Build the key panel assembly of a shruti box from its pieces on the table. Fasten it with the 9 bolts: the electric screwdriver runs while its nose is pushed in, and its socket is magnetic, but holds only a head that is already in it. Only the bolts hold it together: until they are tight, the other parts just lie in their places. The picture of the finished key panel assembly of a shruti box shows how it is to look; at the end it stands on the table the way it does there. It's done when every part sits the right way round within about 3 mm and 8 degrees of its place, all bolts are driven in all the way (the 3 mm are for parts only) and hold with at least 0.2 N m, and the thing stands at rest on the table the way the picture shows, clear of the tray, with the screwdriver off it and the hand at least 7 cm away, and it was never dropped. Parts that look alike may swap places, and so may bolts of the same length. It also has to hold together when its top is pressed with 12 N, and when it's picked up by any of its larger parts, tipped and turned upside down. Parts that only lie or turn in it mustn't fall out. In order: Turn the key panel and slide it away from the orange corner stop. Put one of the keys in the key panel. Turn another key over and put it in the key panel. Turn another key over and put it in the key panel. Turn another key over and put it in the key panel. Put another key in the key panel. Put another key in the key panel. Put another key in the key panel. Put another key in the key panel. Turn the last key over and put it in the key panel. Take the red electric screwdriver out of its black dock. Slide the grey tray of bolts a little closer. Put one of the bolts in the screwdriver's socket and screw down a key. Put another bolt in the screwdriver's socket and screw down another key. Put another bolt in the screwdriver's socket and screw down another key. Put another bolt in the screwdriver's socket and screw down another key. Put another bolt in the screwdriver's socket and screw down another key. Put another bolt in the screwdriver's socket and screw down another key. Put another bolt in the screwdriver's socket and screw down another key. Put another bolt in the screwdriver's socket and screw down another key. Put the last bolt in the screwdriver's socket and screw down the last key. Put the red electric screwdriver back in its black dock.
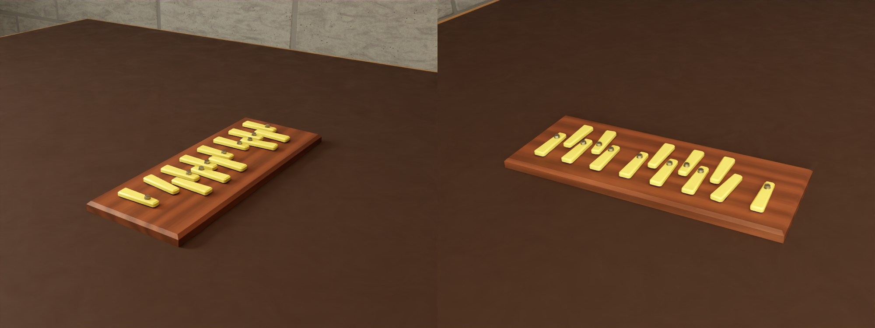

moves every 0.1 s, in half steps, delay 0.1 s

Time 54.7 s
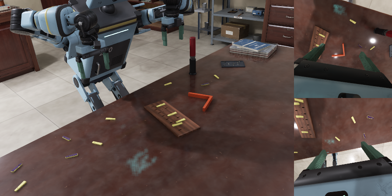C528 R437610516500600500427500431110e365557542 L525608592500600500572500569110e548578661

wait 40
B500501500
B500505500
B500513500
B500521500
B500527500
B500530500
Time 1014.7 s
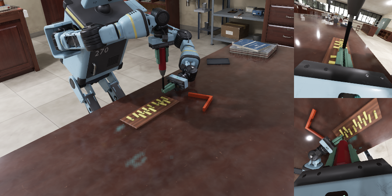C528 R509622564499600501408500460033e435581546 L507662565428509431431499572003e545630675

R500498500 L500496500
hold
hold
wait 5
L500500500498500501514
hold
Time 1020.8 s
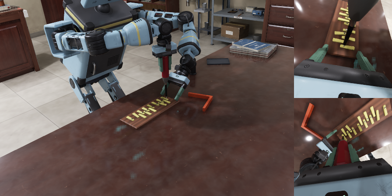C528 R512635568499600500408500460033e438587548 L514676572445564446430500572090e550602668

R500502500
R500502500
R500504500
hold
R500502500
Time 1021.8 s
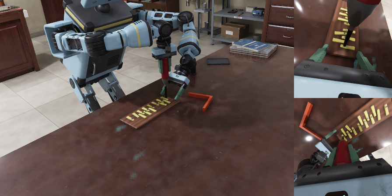C528 R511637568499600500408500460033e438588547 L514676572445564446430500572090e550602668

hold
R500502500
hold
hold
hold
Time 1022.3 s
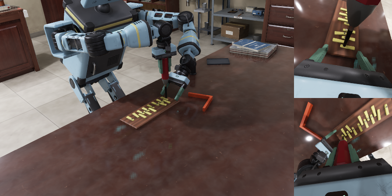C528 R511637568500600500408500460033e438588547 L514676572445564446430500572090e550602668

Re502520499
hold
hold
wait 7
R502504499
hold
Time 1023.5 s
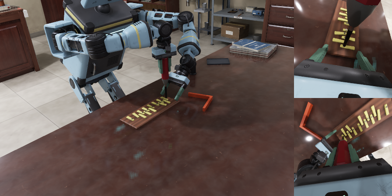C528 R511637568500600500408500460033e438591547 L514676572445564446430500572090e550602668

R500506500
R500508500
hold
hold
hold
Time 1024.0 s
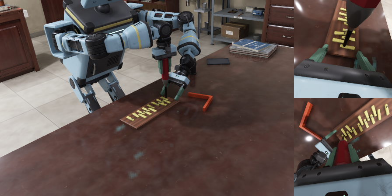C528 R511638568500600500408500460033e438591547 L514676572445564446430500572090e550602668

R500506500
hold
hold
R502506499
hold
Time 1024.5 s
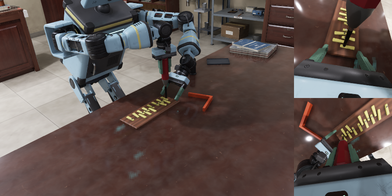C528 R511638568500600500408500460033e438591547 L514676572445564446430500572090e550602668

hold
R500506500
hold
hold
L500510500
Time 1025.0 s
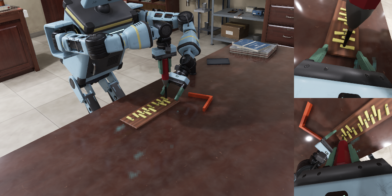C528 R511638568500600500408500460033e438591547 L514676572445564446430500572090e550602668

R502508499
hold
R500506500
hold
hold
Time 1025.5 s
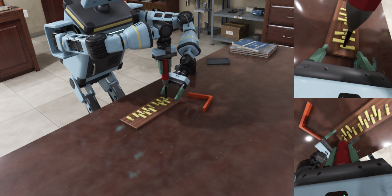C528 R511638568499600500408499460033e438591547 L514676572445564446430500572090e550602667

hold
hold
hold
Re502516499
Le498498494
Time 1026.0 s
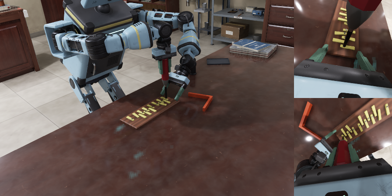C528 R511638568500600500408500460033e438591547 L514676572445564446430500572090e550602667

hold
hold
hold
hold
hold
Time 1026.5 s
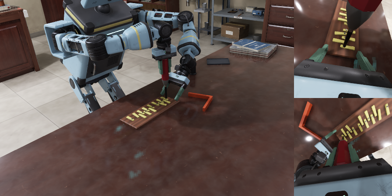C528 R511638568500600500408500460033e438593547 L514676571445564446430500572090e550601667

hold
hold
hold
hold
hold
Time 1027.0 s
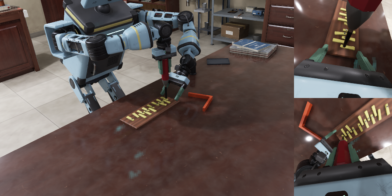C528 R511638568500600500408500460033e438593547 L514676572445564446430500572090e550601667

R502506499
hold
R500506500
R499506498
hold
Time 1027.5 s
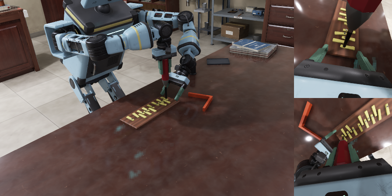C528 R511639568499600500408499460033e438593547 L514676572445564446430500572090e550601667

hold
R502506499
hold
R500508500
hold
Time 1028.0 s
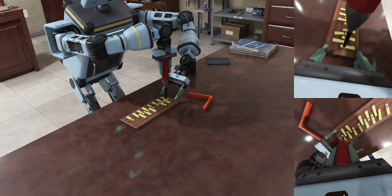C528 R511639568499600500408499460033e438593547 L514676572445564446430500572090e550601667

hold
hold
hold
hold
hold
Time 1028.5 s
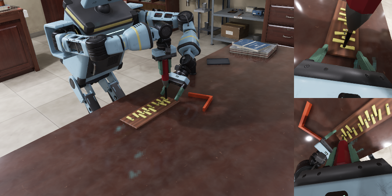C528 R511639568500600500408500460033e438593547 L514676572445564446430500572090e550601667

hold
hold
R502508499
hold
hold
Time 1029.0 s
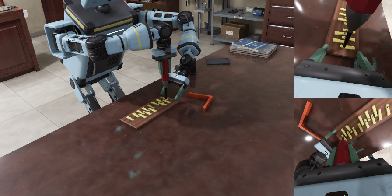C528 R511639568500600500409500459033e438593547 L514676572445564446430500572090e550601667

hold
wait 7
Re499516498
hold
hold
hold
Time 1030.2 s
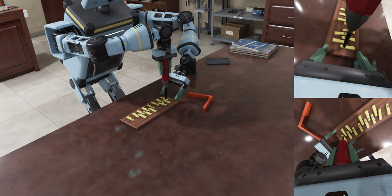C528 R511639568499600500408499460033e439595547 L514676572445564446430500572090e550601667

hold
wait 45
R501502498
R501498498499500498500
R501494498
R501486498
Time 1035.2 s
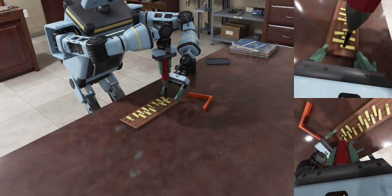C528 R511639568500600500408500460033e438594547 L514676572445564446430500572090e550601667

R502474499 L501508502
R502456499 L502502506
R501444502 L507492510
R500434500 L511476511500500500503
R498426501500502500500 L512456513502504499500
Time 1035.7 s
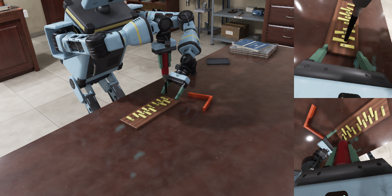C528 R512631568500600500408500460033e439590548 L515675573445565447430500572090e550601668

R494424502500504500500e497438511 L513440515503508497497
R484436502498508501500e485434504 L510424514505514495500
R474450503500514500500e476446494 L506416513506522492497
R458476507501520502500 L501428525511526489500
R451478510500526500500 L506424529509528487497
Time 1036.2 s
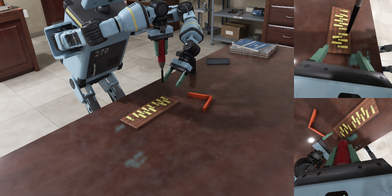C528 R508614568499600500406499466033e436577549 L517659577442568455438499579087e551589671

R443494512500530500500 L509452554509530487500
R443496512500532500500 L517472574506530486497e500464535
R443498512500532500500e457492473 L520490594506528486500
R441498512501532502500 L518500603507528488497e510492564
R439496513500532500500 L520502607506530486500e514512573
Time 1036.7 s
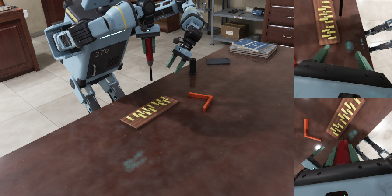C528 R492612571500600499400500496033e425574541 L522646596444579477463501593078e550576679

R441500512500530500500 L522506608506530484497
R448500508502528499500 L521504606504530484500e505512576
R457500508502524501500 L519504605504530484497
R469496507501516502500 L523502604503530481500e497514578
R480496503500510500500 L526502601502530477497e494520581
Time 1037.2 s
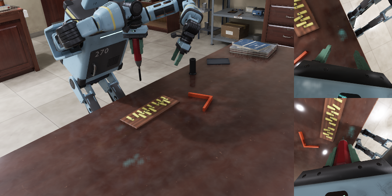C528 R478612574500600500402500522033e414572535 L527647625453588495490501600072e552579700

L527506596501532466500
L526508586498534457497e488524574
L524510570495534454500
L520516550494528456497
L512514530495520466500
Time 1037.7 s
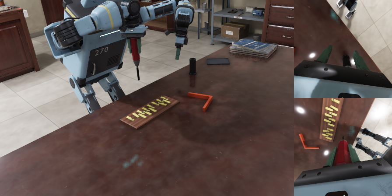C528 R476612575500600500403500524033e412571534 L534649647487599502521501598063e549584721

L508508514497512480497
L504504507497506490500
L501502502499502498497
L500500500500500500500
L500500500500500500497
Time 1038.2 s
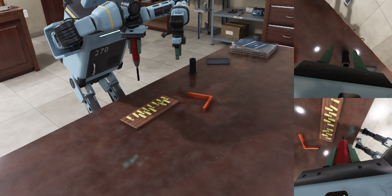C528 R476612574500600500403500524033e412571534 L536651650500600500528500596057e547586726

hold
L500500500500500500497
hold
L500500500500500500497
B500501500
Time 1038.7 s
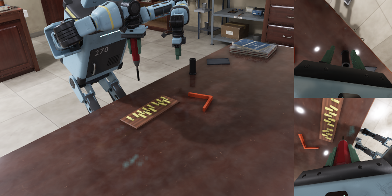C528 R476612574500600500403500524033e412571534 L536651650500600500528500596048e547586726

L500500500500500500497 B500503500
L500500500 B500507500
L500500500500500500497 B500510500
B500512500
L501500502500500500497 B500515500
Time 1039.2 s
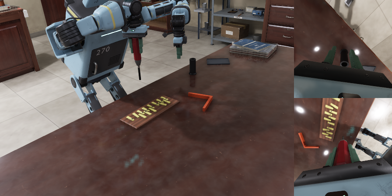C528 R479612577500600500403500524033e414571536 L538651652500600500528500596042e549586728

B500518500
L501500502500500500497 B500521499
B500523499
L500500500500500500497 B500525500
L500500500 B501527500
